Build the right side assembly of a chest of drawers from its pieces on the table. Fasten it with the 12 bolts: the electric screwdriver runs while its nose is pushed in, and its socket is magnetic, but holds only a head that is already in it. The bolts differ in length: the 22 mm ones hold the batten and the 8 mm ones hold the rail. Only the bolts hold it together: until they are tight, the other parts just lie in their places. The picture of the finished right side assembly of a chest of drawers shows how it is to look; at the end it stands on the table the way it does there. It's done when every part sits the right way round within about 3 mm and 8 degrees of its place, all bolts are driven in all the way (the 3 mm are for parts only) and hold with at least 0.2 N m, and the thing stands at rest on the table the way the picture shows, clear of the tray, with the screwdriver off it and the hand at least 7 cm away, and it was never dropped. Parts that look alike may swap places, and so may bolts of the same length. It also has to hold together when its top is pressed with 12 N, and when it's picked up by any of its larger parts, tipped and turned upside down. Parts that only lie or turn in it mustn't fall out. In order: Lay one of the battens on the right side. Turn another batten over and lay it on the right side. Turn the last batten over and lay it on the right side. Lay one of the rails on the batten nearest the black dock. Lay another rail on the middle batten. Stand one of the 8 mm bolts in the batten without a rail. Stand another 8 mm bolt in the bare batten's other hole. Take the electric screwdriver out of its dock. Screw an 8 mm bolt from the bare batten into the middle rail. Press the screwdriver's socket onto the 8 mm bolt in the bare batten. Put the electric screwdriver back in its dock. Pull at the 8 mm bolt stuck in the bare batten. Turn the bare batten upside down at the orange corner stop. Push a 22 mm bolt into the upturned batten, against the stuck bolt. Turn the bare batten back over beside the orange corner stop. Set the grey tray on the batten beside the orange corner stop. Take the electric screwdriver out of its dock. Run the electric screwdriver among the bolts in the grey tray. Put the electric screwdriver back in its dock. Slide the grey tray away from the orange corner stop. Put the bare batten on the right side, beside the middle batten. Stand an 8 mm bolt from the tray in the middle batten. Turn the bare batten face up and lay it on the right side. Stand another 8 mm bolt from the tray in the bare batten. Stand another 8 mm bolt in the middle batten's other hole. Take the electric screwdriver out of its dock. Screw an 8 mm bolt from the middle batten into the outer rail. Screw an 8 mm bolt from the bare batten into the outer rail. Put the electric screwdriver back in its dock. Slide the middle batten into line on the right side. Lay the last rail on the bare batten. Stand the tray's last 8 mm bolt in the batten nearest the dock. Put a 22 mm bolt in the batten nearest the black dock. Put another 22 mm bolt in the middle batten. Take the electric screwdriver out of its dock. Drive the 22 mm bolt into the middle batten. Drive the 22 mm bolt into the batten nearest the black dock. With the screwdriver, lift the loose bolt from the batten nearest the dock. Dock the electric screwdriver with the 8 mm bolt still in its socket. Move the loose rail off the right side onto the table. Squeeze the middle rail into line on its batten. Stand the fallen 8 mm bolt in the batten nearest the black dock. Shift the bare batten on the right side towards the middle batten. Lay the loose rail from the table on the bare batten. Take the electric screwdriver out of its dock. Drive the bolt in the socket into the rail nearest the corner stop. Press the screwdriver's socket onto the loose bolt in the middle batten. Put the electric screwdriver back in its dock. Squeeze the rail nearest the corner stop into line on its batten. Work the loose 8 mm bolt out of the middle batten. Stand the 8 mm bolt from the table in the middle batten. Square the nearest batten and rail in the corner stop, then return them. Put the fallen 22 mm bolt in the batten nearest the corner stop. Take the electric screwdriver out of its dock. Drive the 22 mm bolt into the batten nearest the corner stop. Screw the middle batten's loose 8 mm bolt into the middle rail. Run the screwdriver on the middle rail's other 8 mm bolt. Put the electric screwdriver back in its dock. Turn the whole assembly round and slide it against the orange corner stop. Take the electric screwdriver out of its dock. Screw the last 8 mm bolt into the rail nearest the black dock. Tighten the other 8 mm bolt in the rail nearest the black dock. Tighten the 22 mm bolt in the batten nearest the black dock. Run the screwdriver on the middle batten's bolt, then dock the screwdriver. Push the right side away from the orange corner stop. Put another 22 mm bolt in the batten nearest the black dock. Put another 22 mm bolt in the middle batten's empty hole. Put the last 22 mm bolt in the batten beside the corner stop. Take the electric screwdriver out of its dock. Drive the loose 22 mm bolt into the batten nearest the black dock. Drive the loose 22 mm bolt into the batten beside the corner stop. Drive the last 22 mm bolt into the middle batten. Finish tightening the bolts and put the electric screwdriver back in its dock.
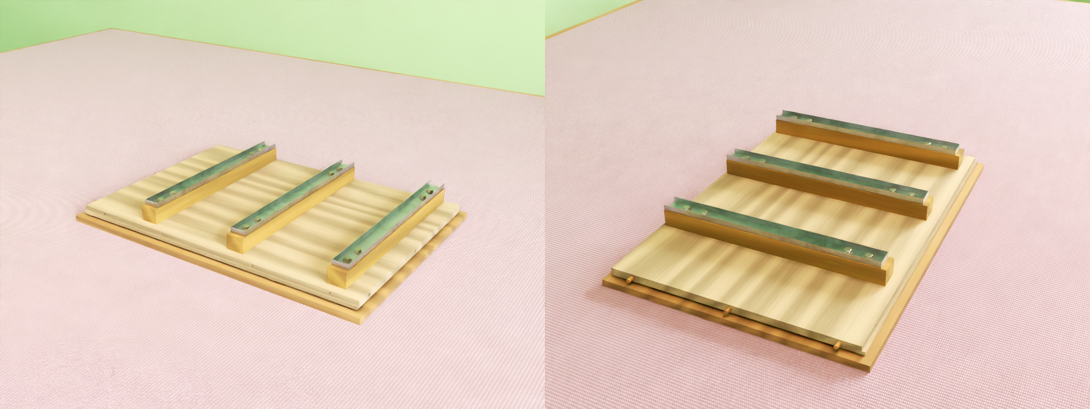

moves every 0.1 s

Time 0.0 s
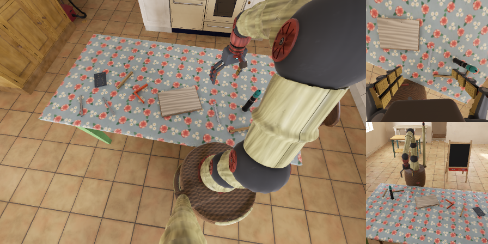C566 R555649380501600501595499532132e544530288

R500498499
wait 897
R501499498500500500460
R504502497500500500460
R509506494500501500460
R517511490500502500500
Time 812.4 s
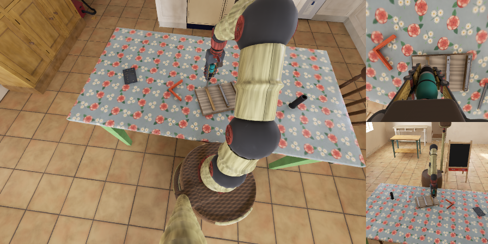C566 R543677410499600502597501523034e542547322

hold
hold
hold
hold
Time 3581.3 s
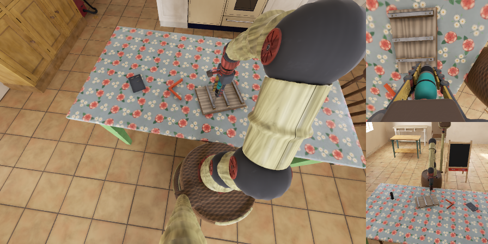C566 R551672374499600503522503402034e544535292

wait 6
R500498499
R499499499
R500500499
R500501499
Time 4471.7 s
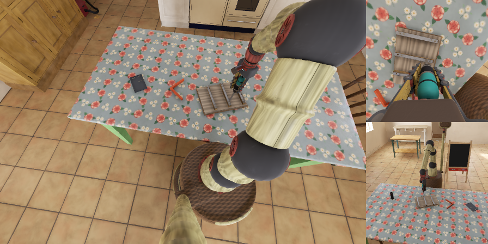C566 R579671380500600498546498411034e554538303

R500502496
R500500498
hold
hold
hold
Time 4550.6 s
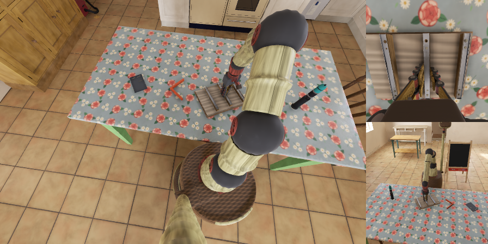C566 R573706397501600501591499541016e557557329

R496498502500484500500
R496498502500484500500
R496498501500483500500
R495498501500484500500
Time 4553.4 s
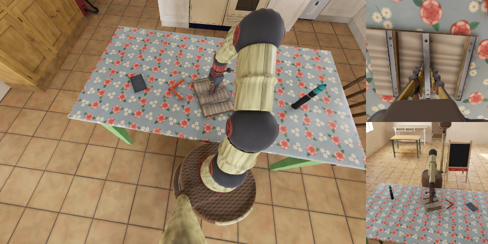C566 R550706402501600501462499593016e546558332

R488498500500484501500
R489498500501485501500
R490498499501486501500
R492498499500488501500
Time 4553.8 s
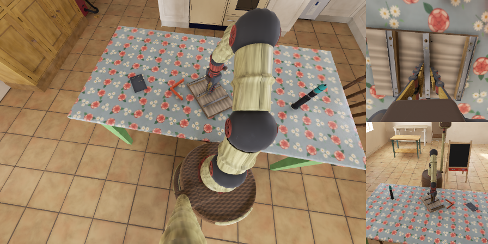C566 R545706402500600501444499583016e544558332

R493498499500490500500
R495498500500491500500
R496498500500493500500
R497498500500495501500
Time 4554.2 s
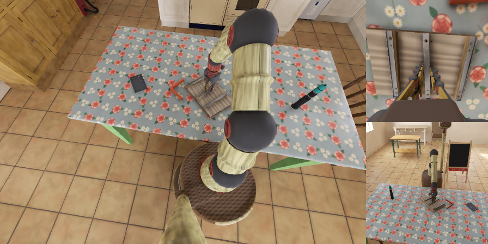C566 R543706402500600501436500577016e542558332

R498498499501496501500
hold
hold
hold
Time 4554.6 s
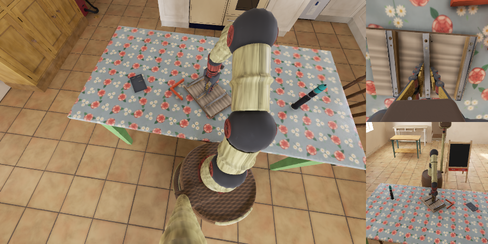C566 R543706402500600501435499576016e542558332

hold
hold
hold
hold
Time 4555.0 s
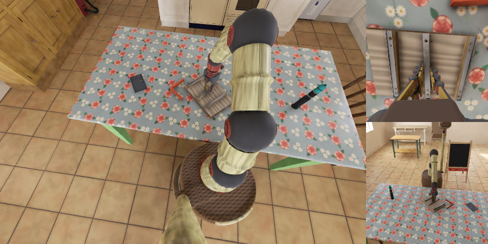C566 R543706402500600501435499576016e542558332

hold
hold
hold
hold
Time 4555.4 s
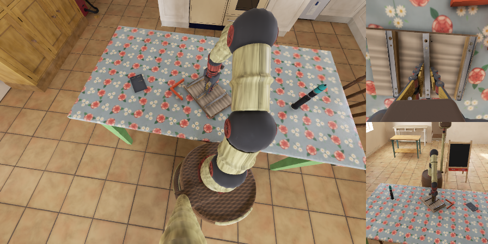C566 R543706402500600501435499576016e542558332

hold
hold
hold
hold
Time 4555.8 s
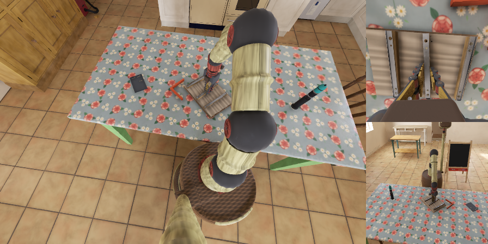C566 R543706402500600501435499576016e542558332

hold
hold
hold
hold
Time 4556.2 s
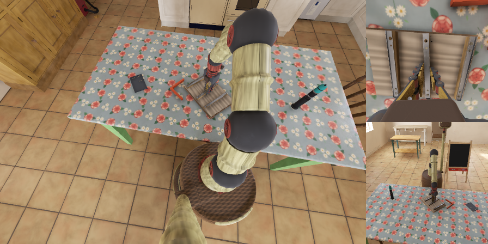C566 R543706402500600501435499576016e542558332

hold
hold
hold
hold
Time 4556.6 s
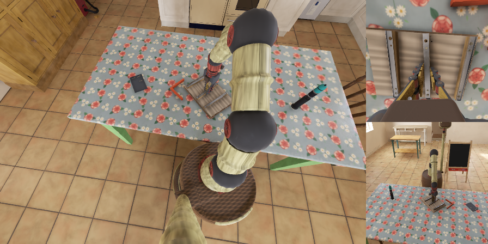C566 R543706402500600501435499576016e542558332

hold
hold
hold
hold
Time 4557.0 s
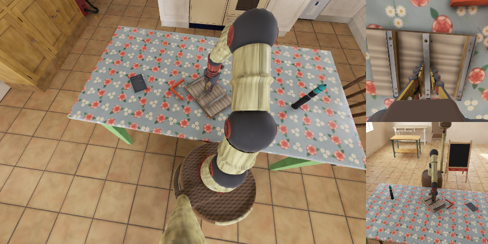C566 R543706402500600501434499576016e542558332

hold
hold
hold
hold
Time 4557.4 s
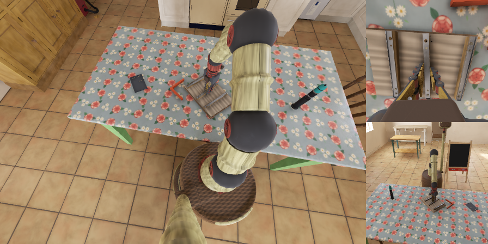C566 R543706402500600501434499576016e542558332

hold
hold
hold
hold
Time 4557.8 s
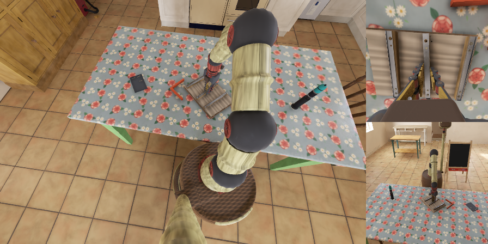C566 R543706402500600501434499576016e542558332

hold
hold
hold
hold
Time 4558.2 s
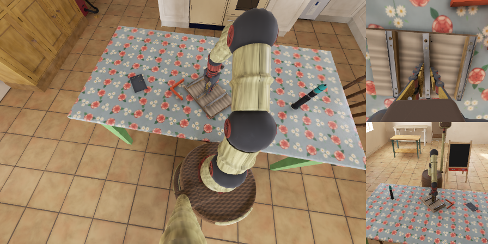C566 R543706402500600501434499576016e542558332

hold
hold
hold
hold
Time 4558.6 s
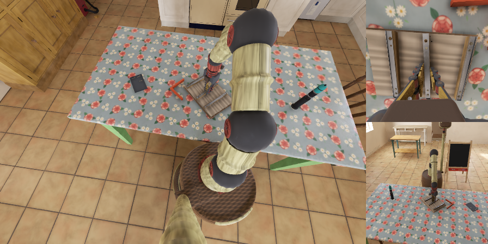C566 R543706402500600501434499575016e542558332

hold
hold
hold
hold
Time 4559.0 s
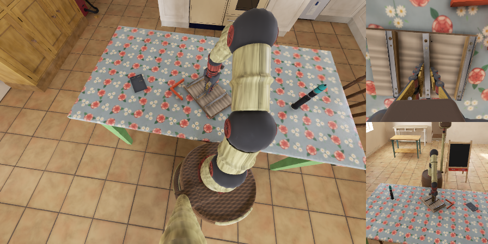C566 R543706402500600501434499576016e542558332

hold
hold
hold
hold
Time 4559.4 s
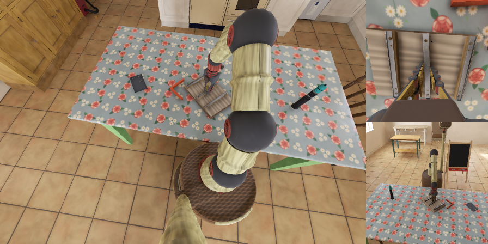C566 R543706402500600501434499575016e542558332

hold
hold
hold
hold
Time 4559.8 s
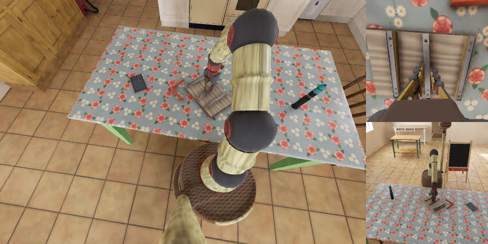C566 R543706402500600501434499575016e542558332

hold
hold
hold
hold
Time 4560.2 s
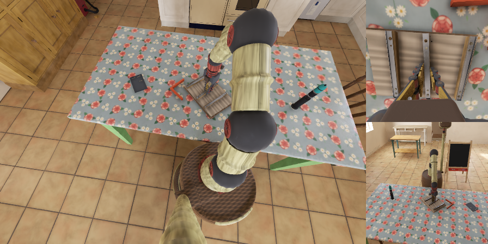C566 R543706402500600501434499575016e542558332

hold
hold
hold
hold
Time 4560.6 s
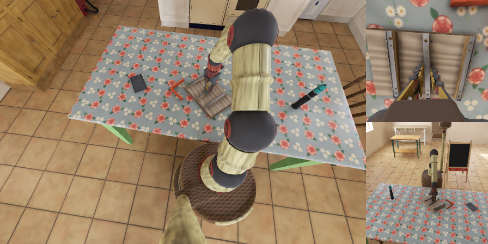C566 R543706402500600501434499575016e542558332

hold
hold
hold
hold
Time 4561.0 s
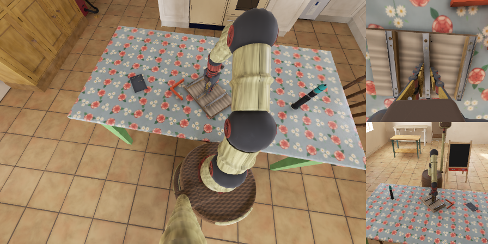C566 R543706402500600501434499575016e542558332

hold
hold
hold
hold
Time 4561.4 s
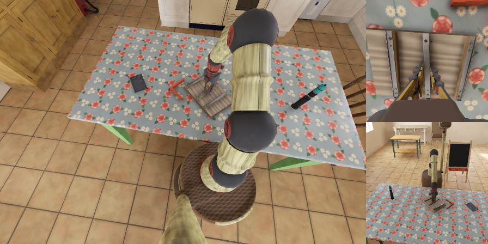C566 R543706402500600501434499575016e542558332

hold
hold
hold
hold
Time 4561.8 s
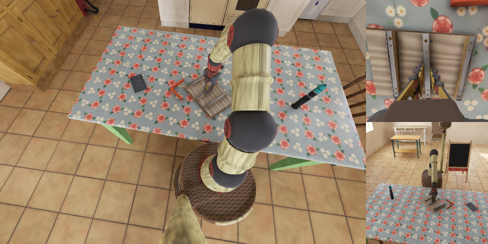C566 R543706402500600501434499575016e542558332

hold
hold
hold
hold
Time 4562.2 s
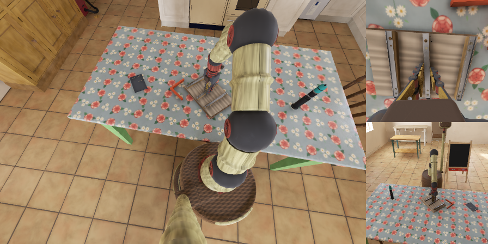C566 R543706402500600501434499575016e542558332

hold
hold
hold
hold
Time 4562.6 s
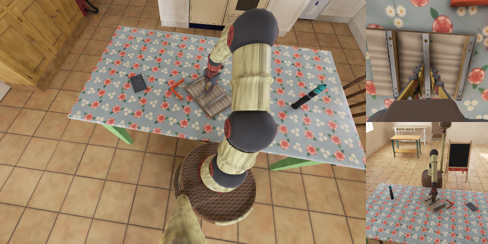C566 R543706402500600501434499575016e542558332

hold
hold
hold
hold
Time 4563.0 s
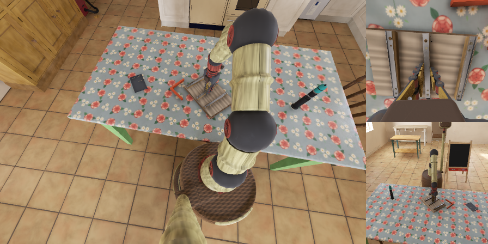C566 R543706402500600501434499575016e542558332

hold
hold
hold
hold
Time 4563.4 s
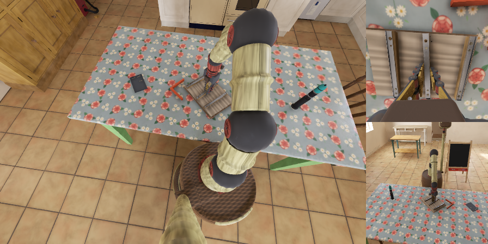C566 R543706402500600501434499575016e542558332

hold
hold
hold
hold
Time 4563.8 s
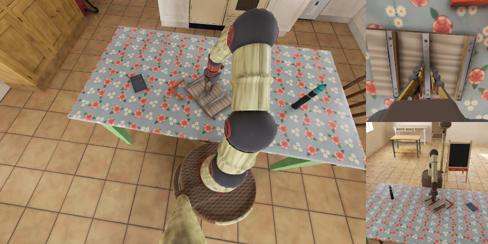C566 R543706402500600501434499575016e542558332

hold
hold
hold
hold
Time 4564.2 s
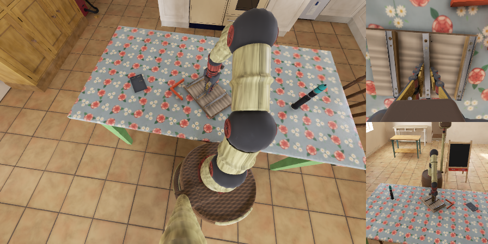C566 R543706402500600501434499575016e542558332

hold
hold
hold
hold
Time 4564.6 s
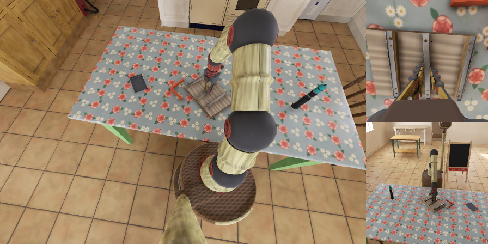C566 R543706402500600501434499575016e542558332

hold
hold
hold
hold
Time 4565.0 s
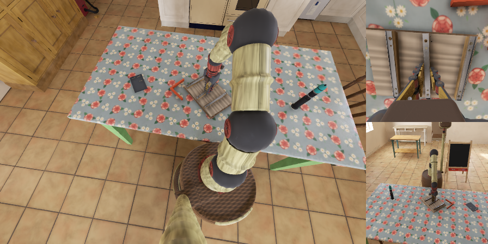C566 R543706402500600501434499575016e542558332

hold
hold
hold
R500498500500498500500
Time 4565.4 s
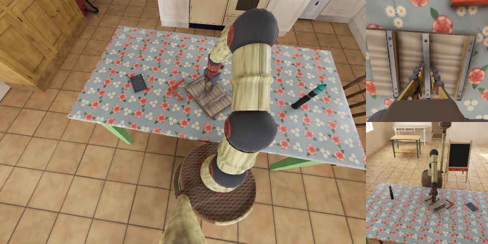C566 R543706402500600501434499575016e542558332

hold
hold
hold
hold
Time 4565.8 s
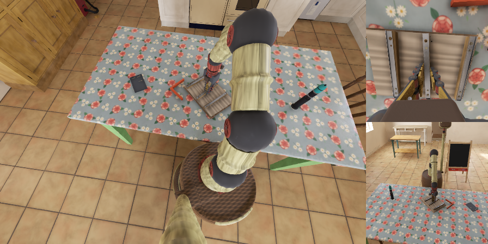C566 R543706402500600500434500575016e542559333

hold
hold
hold
hold
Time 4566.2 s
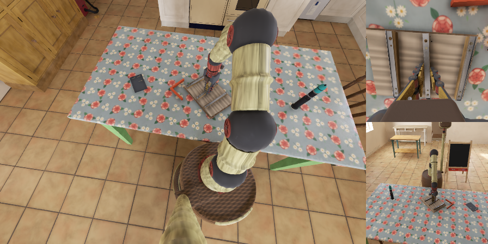C566 R543706402500600500434500575016e542559333

hold
hold
hold
hold
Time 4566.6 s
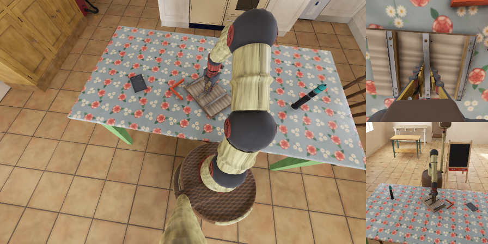C566 R543706402500600500434500575016e542559333

hold
hold
hold
hold
